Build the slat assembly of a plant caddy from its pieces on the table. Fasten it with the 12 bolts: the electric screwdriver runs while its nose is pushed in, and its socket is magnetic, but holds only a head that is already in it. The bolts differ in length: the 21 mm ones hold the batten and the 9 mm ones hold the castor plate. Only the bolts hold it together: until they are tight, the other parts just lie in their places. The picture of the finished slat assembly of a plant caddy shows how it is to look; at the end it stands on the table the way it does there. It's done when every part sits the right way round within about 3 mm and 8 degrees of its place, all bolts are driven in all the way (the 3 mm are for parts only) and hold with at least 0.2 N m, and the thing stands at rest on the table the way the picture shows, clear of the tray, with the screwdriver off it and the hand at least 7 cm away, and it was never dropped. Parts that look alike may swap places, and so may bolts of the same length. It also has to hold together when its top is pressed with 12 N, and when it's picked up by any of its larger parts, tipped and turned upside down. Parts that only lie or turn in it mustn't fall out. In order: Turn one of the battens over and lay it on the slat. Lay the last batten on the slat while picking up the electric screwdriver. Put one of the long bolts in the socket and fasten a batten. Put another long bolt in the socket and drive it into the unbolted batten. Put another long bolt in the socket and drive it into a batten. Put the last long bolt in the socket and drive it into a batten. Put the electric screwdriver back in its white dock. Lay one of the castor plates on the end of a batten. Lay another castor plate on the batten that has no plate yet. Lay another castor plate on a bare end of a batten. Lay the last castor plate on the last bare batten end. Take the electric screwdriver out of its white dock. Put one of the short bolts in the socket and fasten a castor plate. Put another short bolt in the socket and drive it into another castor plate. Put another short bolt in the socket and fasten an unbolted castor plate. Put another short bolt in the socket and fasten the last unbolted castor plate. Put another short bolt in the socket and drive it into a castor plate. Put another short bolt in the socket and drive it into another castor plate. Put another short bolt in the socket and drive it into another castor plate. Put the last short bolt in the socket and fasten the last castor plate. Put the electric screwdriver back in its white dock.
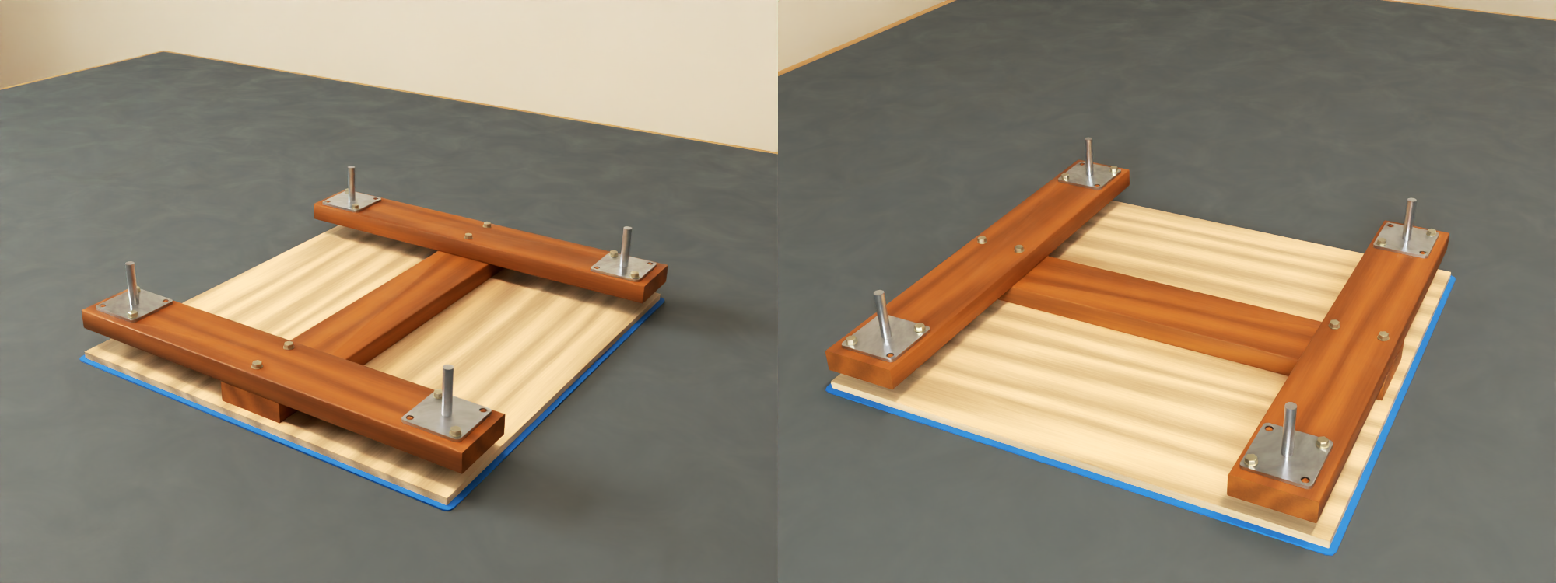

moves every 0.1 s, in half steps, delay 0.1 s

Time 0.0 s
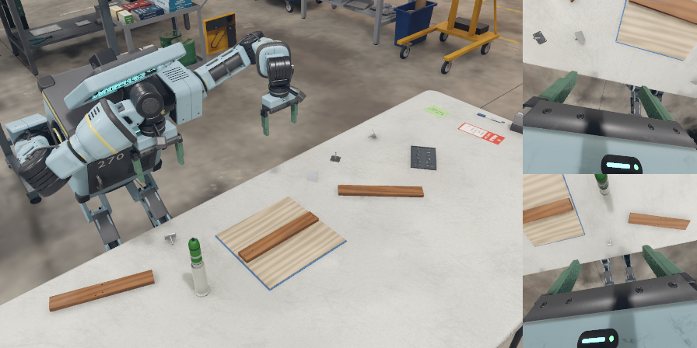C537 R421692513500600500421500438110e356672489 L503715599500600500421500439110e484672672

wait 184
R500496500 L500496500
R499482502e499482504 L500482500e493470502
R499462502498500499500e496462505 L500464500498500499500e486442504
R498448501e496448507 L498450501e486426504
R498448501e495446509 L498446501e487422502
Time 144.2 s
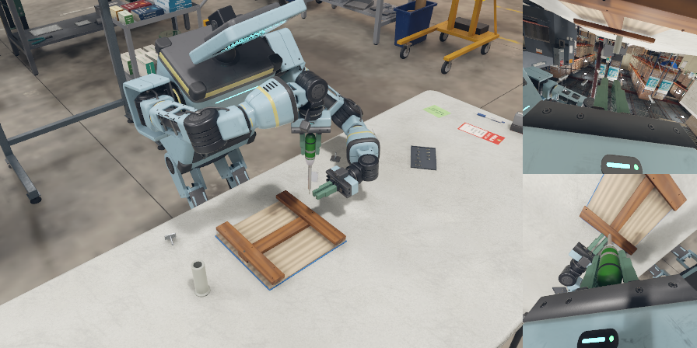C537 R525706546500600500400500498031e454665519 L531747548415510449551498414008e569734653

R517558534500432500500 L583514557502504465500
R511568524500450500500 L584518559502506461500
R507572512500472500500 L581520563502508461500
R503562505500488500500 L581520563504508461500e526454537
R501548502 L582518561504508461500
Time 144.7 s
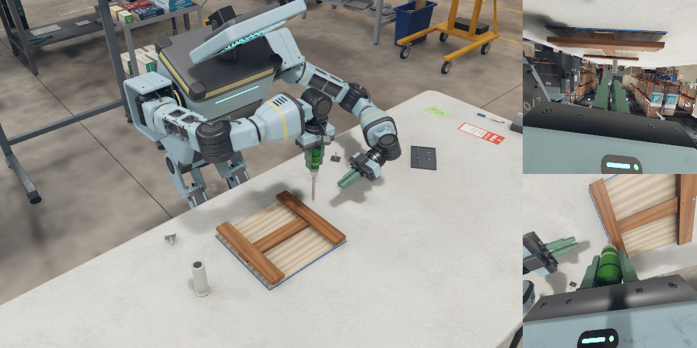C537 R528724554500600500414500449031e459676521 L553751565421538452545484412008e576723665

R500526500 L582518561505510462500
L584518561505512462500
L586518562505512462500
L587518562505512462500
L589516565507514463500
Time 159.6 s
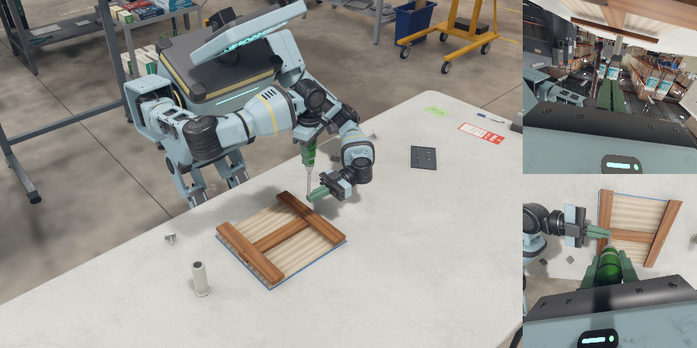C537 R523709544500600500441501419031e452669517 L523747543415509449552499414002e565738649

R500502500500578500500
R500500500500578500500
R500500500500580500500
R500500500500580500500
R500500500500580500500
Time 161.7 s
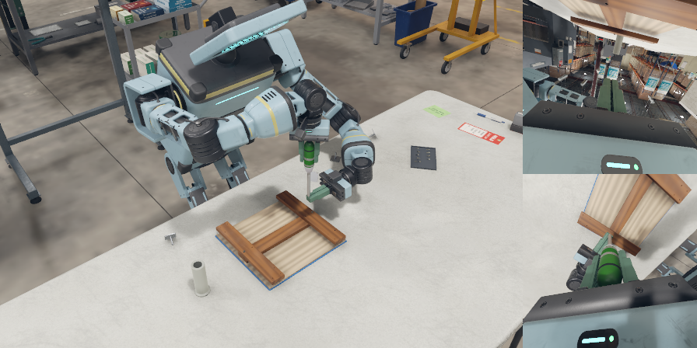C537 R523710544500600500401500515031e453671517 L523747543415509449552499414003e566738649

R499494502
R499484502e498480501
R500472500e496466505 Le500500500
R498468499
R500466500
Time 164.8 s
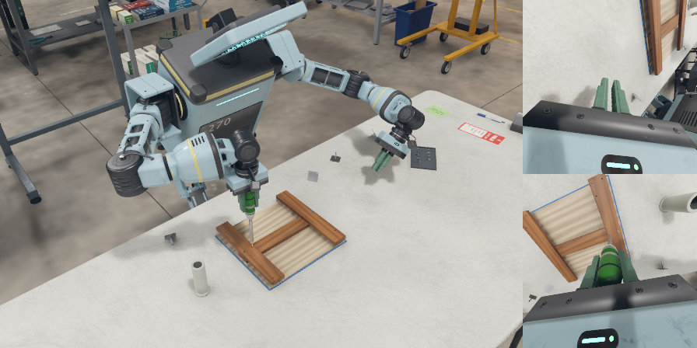C537 R478730516500600501414500448031e403684500 L588758594447578468416449515008e579716679

L577516561478574449500
L579514562483576453500e504472516
L579512564487578454500
L581512565490582457500
L579514564495584461500
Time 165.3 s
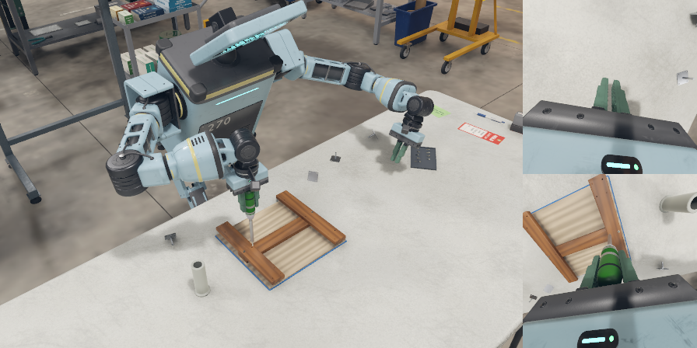C537 R478730516500600501414500449031e403683500 L610762612469593481437495577008e580709683

L580512560499584462500
L580512560503582463500
L569520555507574471500
L557530545509562478500
L536540526506538487500
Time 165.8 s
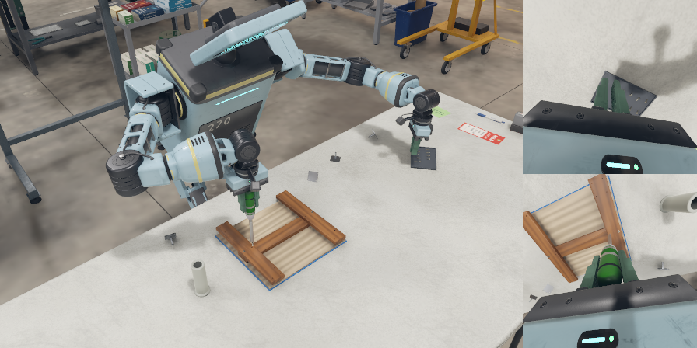C537 R478730516500600501414500449031e403683500 L631766629494600497509504600008e580706685

L514544510502514494500
L501532502
hold
hold
hold
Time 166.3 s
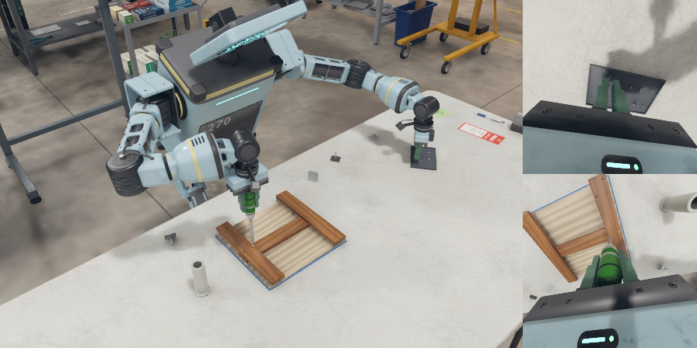C537 R478730516500600501414500449031e403683500 L636774633499600500526500597008e580709685

hold
hold
R499500502
R497504503
R494508505
R497508503
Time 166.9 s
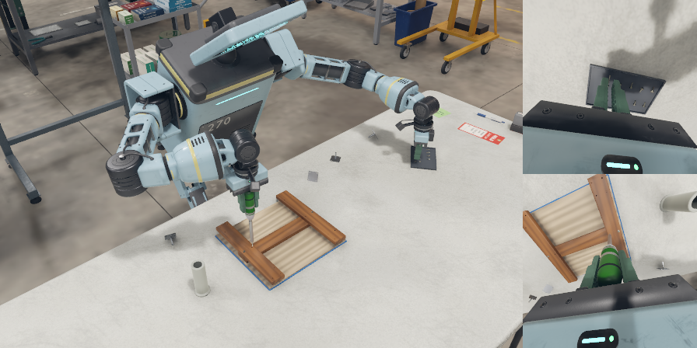C537 R478731516500600501414500448031e403683500 L636774633500600500526500597008e580709685

R499506502
R500504500
R500504500
hold
R500500500
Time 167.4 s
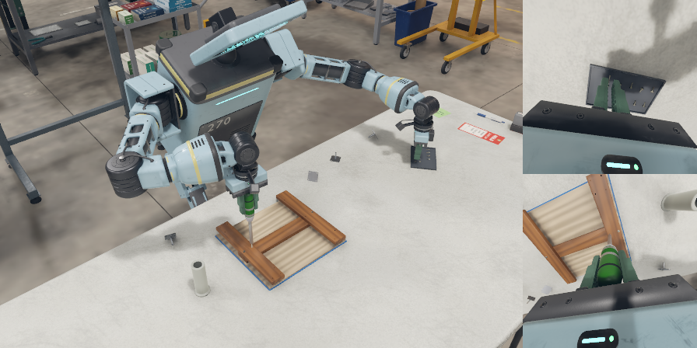C537 R478733516500600501414500448031e402684500 L636774633499600500526500597008e580709685

R500500500
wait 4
R500506500
R500512500
R500516500
R500516500
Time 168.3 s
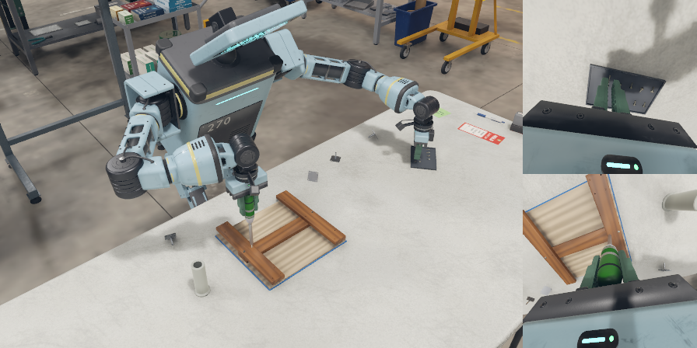C537 R478735516500600501414500449031e402685500 L636774633499600500526500597008e580709685

R500516500
R500516500
R500514500
hold
hold
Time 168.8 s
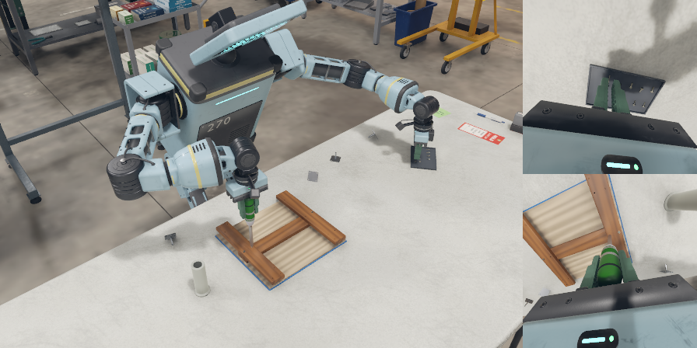C537 R478737517500600501414500449031e402687500 L635774633500600500526500597008e580709685

hold
hold
hold
hold
hold
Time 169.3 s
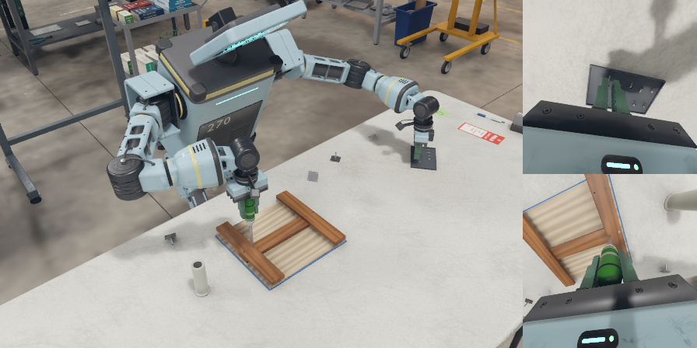C537 R478737517500600501414500448031e402687500 L635774633499600500526500597008e580709685

hold
hold
hold
hold
hold
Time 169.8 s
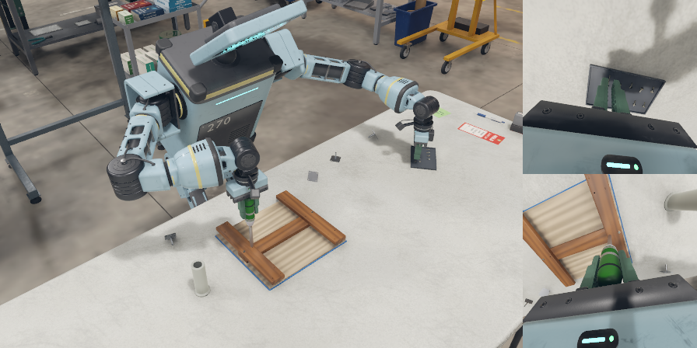C537 R478737517500600501414500448031e402687500 L635774633500600500526500597008e580709685

L501504498
L499508498
L499512498
L501512498
L501512498
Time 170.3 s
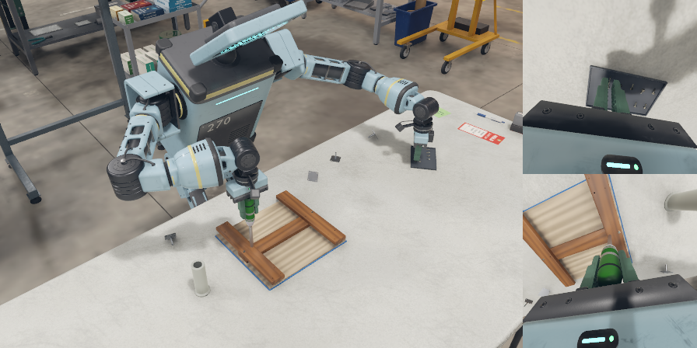C537 R478738517500600501414500448031e402687500 L635776633499600500526500597008e580709684

L500510500
L500510500
L500510500
R500510500 L500510500
L501510498
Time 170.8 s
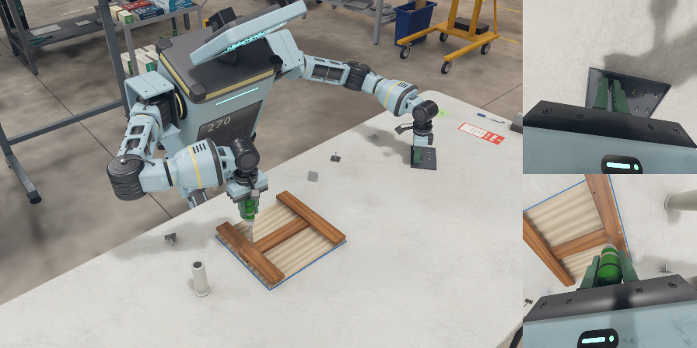C537 R478738517500600501414500448031e402687500 L635779632499600500526500597008e579710684

L501508498
L500500500
R501508498
hold
R498506499498500499500 L501500498
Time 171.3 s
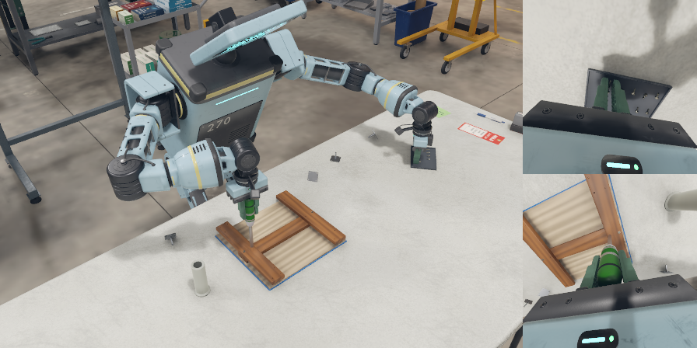C537 R478738517500600501414500448031e402687500 L635779633500600500526500597008e579711684

hold
hold
R501508498 L501500498500500500492
hold
hold
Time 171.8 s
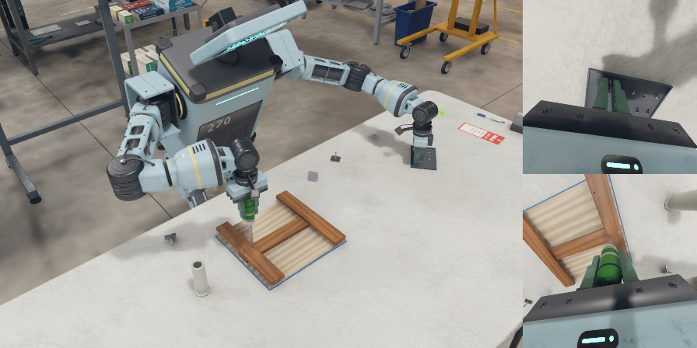C537 R477738517500600500414500448031e402687500 L635779633500600500526500597008e579711683

R501508498
hold
R499510498
hold
hold
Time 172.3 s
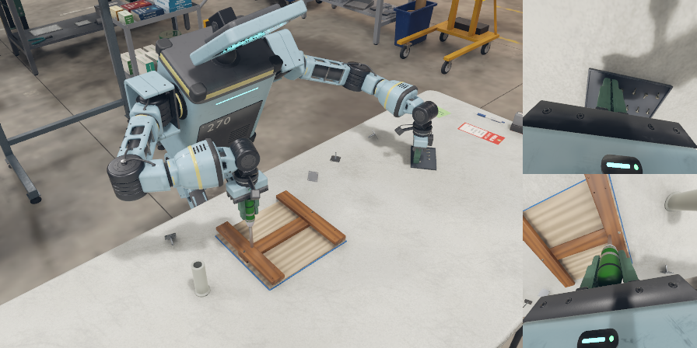C537 R478738517500600501414500448031e402687500 L635779632500600500526500597002e579711683

hold
hold
R500508500
hold
R501508498
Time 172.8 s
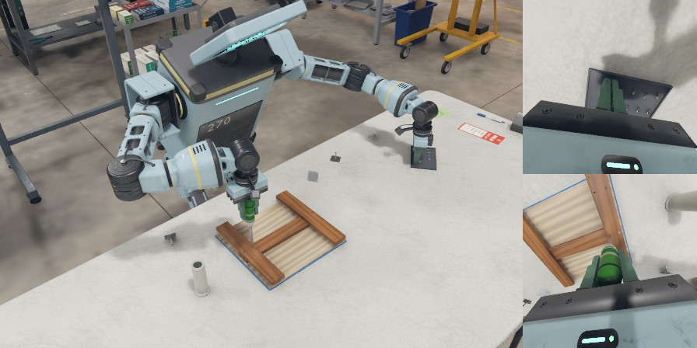C537 R478738517500600500415500447031e402687500 L635779632500600500526500597002e579711683

hold
hold
R499510498
hold
hold
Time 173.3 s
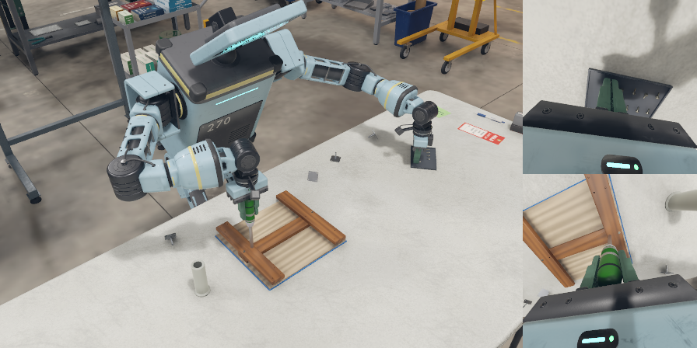C537 R478739517500600500414500448031e402687500 L635779632500600500526500597002e579711683

hold
hold
R499498498
R499484498
R490480493
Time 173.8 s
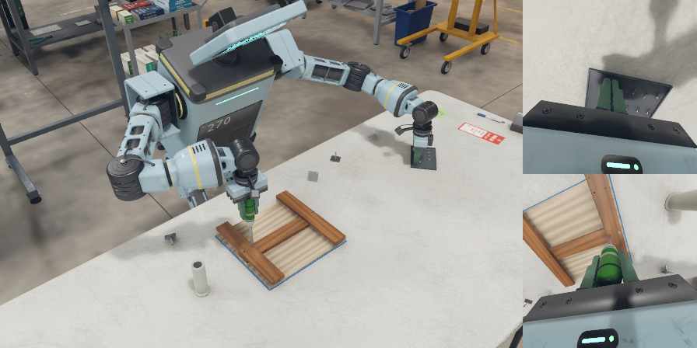C537 R477738517500600501414500448031e402687500 L635779632500600500526500597002e579711683

R476480482
R470492480
R476502482
R486504490
R495500496
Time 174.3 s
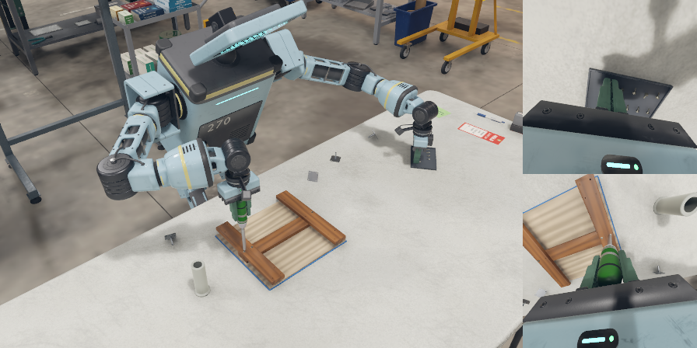C537 R472736512500600500414500449031e396686500 L635779632500600500526500597002e579711683

hold
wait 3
R500500500
R499504502
R499506502
R500506500
